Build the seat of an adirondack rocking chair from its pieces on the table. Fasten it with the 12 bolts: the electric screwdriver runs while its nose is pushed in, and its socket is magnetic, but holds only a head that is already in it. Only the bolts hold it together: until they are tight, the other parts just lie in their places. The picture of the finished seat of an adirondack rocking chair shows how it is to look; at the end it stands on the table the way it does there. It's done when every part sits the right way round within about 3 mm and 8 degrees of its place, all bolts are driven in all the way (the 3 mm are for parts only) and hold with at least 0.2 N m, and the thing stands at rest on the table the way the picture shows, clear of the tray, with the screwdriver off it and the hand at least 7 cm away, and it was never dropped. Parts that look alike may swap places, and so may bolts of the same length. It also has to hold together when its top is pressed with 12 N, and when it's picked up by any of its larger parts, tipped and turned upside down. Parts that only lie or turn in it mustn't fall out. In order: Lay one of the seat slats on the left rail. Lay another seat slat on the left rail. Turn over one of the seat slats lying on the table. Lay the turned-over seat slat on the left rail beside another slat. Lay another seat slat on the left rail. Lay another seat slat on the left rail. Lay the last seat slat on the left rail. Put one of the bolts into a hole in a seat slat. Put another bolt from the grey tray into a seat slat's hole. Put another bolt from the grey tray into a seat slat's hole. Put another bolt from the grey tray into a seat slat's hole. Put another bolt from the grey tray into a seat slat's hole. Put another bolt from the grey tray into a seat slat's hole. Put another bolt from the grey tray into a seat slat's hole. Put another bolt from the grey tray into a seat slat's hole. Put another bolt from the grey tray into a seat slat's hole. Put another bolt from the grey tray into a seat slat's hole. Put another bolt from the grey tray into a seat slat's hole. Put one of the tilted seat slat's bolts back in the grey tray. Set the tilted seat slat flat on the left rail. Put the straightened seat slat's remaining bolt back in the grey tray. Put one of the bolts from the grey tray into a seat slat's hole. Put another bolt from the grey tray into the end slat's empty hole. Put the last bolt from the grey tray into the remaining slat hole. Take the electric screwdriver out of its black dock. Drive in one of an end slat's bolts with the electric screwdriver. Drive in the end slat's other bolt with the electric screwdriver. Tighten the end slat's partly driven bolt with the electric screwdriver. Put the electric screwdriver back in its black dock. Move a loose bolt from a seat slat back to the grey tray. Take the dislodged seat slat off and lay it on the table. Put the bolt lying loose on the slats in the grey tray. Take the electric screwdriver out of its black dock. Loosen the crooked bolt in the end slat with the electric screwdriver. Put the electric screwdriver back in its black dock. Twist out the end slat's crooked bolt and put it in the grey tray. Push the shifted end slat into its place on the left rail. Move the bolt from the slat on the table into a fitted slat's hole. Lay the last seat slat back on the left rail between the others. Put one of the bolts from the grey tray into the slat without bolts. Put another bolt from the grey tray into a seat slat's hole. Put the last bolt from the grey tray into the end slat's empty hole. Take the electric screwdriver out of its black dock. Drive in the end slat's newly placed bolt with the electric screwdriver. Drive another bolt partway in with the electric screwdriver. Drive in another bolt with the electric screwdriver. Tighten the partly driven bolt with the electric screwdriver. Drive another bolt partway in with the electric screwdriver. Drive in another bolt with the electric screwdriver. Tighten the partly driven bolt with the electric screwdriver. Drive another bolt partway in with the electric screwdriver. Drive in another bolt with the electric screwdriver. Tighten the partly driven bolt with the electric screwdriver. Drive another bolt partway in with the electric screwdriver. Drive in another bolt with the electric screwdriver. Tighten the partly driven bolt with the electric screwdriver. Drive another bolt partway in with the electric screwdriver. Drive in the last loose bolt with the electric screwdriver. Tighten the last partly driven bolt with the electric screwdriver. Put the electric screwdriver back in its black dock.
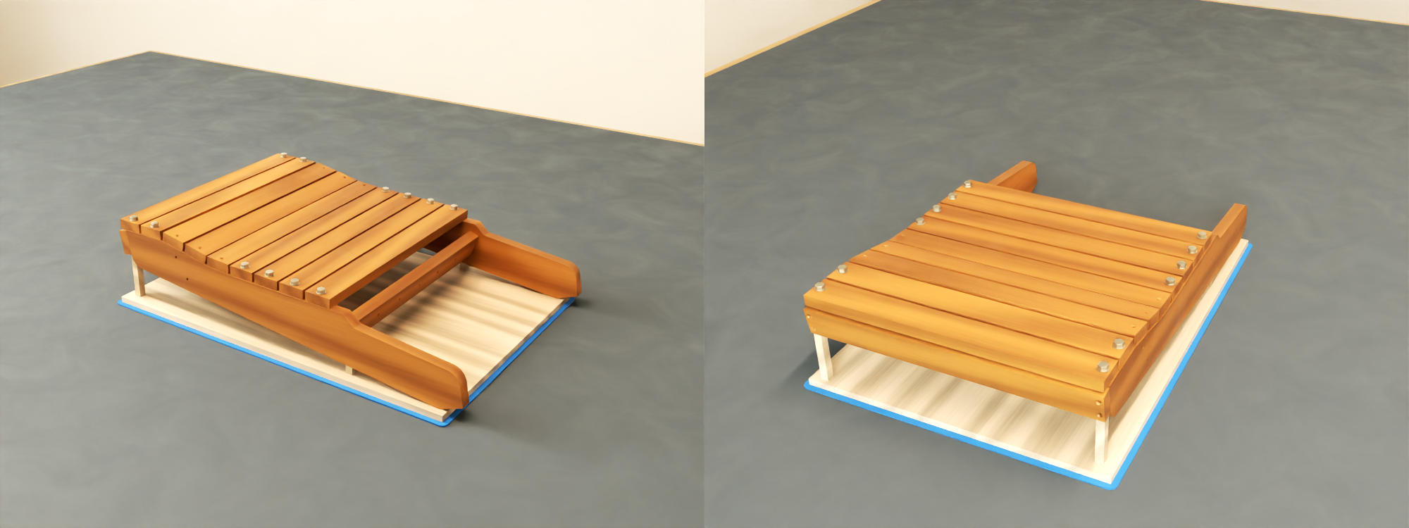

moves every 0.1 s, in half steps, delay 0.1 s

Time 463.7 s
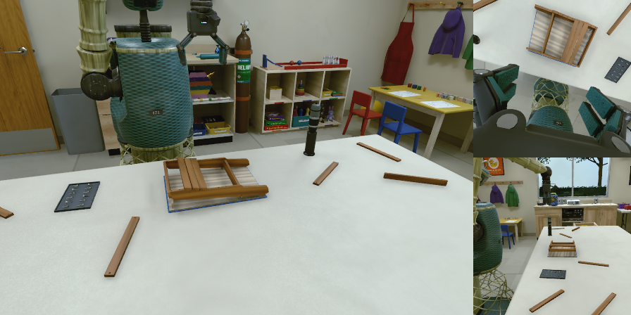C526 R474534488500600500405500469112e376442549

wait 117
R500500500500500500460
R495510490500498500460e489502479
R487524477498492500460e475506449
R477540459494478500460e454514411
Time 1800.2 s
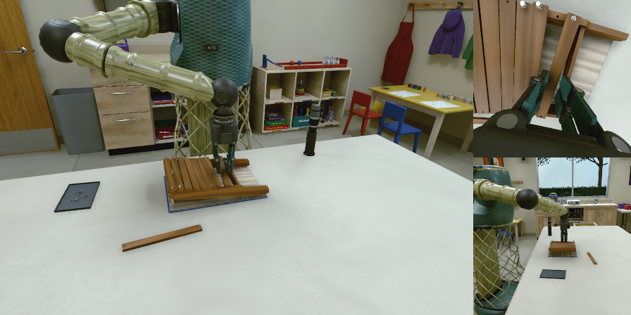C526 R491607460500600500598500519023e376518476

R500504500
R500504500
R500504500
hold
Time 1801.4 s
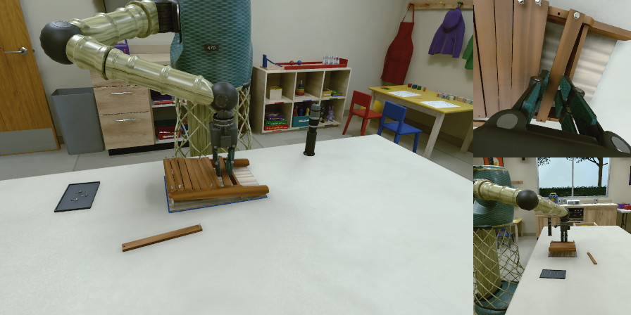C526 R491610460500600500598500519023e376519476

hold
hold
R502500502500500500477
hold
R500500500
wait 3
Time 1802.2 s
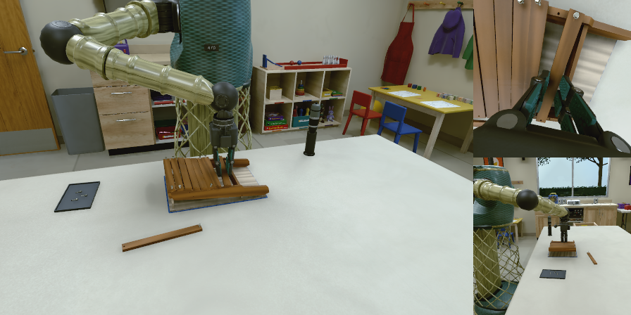C526 R491610460500600500598500519020e376519476

hold
hold
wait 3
R502500502500498500500
hold
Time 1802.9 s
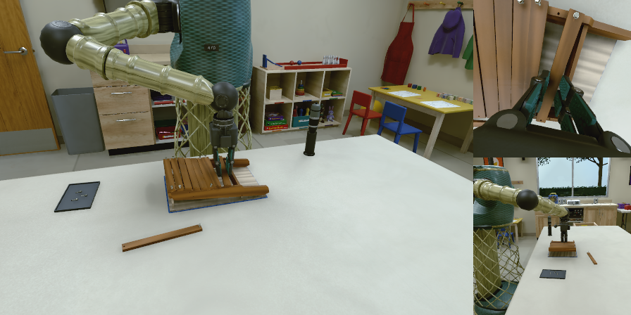C526 R491610460500600500598500519020e376519476

hold
R502500502500496500500
R504500502
hold
R504500502500496500500
R506500502
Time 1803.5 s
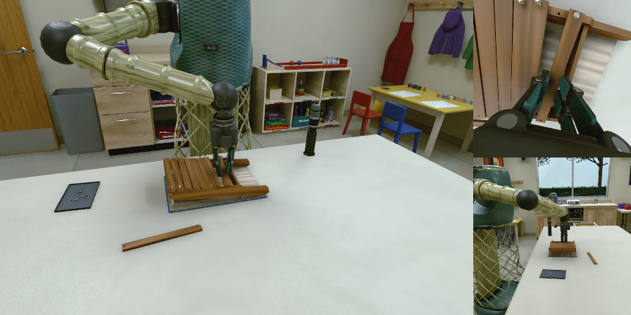C526 R491610460500600500598500519020e376519476

R506500502500494500500
hold
hold
hold
hold
hold
hold
R508500502500494498500
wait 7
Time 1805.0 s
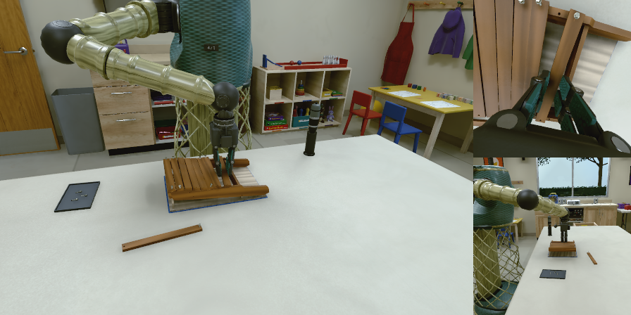C526 R491610460499600500598501520020e377519476

hold
hold
hold
hold
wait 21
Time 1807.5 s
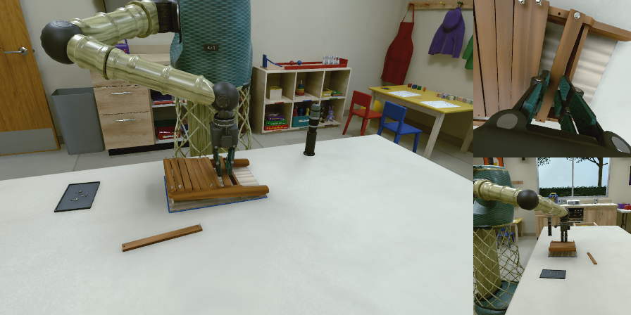C526 R491610460499600500598501520020e377519476

hold
hold
hold
hold
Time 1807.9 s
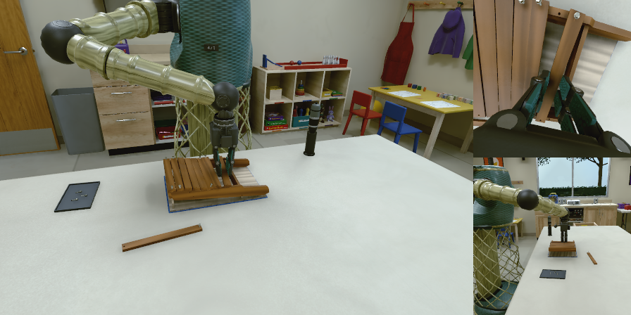C526 R491610460499600500598501520020e377519476

hold
hold
hold
R508500503500494498500
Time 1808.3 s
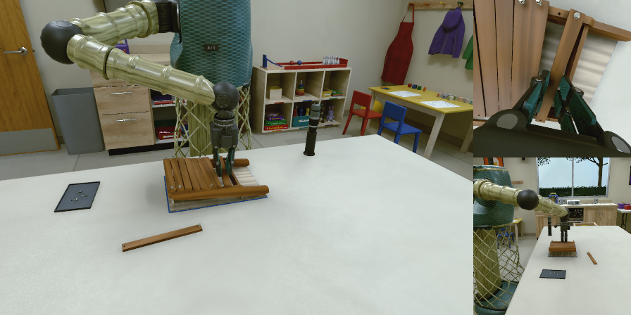C526 R491610460499600500598501520020e377519476

R510500503
hold
R510498503
R512498503
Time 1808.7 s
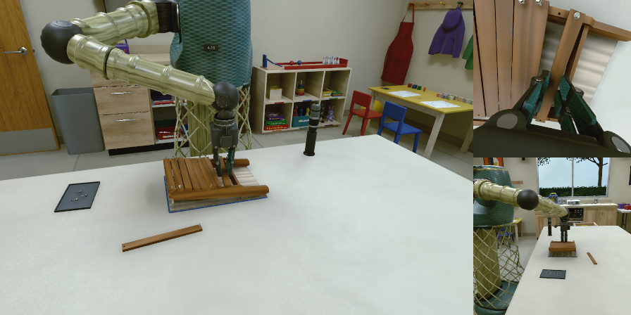C526 R491610460499600500598501520020e377519476

hold
hold
hold
hold
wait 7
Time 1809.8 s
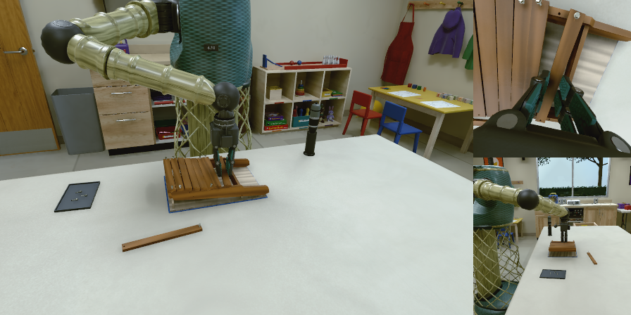C526 R491610460498600500598502520020e378519476

hold
hold
hold
hold
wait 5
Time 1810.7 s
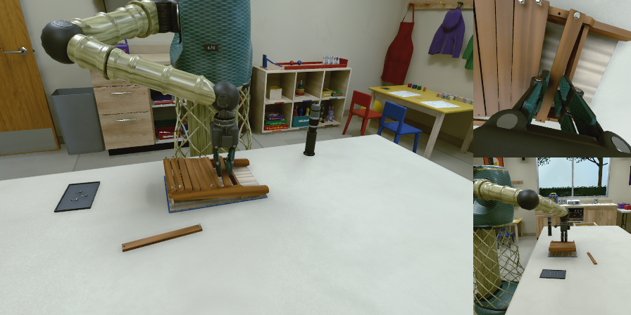C526 R491610460498600500598502520020e378519476

hold
hold
hold
R512498505
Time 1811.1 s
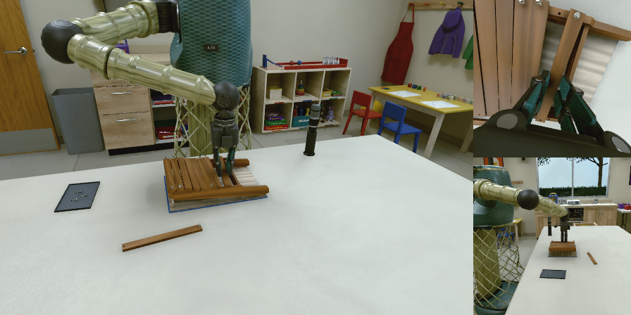C526 R491610460498600500598502520020e378518476

hold
hold
hold
hold
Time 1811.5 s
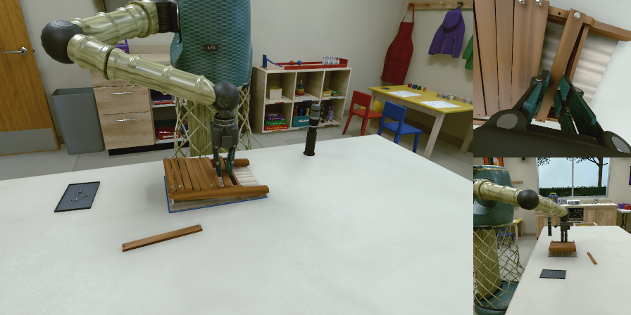C526 R491610460498600500598502520020e378518476

hold
hold
hold
hold
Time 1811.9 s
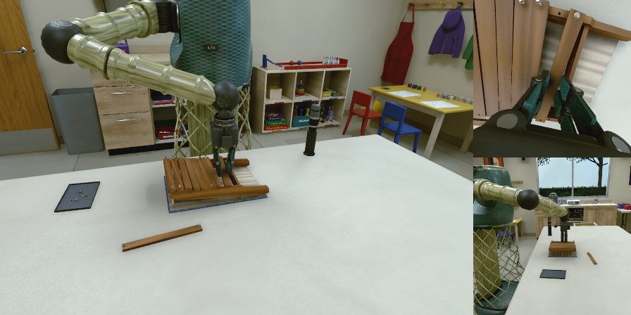C526 R491610460498600500598502520020e378518476

hold
hold
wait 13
R510498503
R508498503
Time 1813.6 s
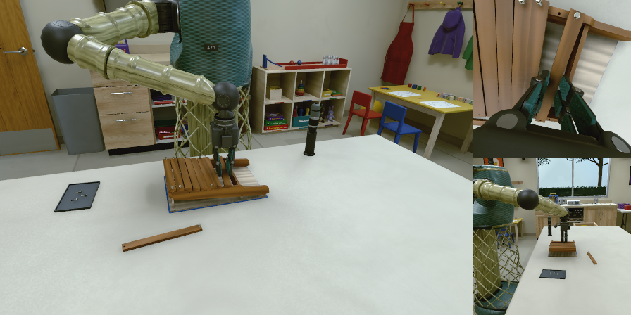C526 R491610460499600500598502520020e378518476

R506498504
R504498502500498498500
R502498502498500498500
R500498502498500498500
R500498502498502498500
R498498502496502498500
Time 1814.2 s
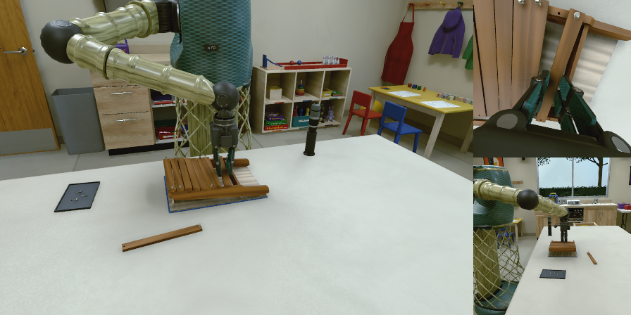C526 R491610460499600499598501520020e377518476

hold
R498498502498502498500
hold
hold
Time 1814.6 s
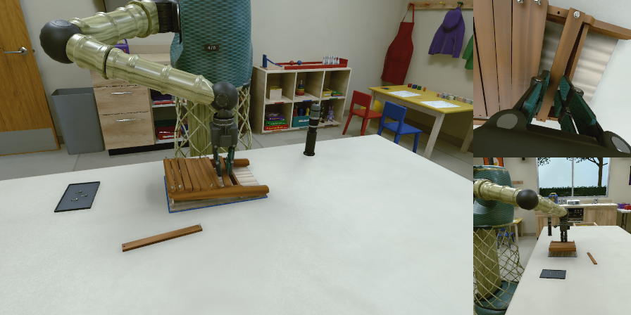C526 R491610460500600498598500519020e376518476

hold
hold
hold
hold
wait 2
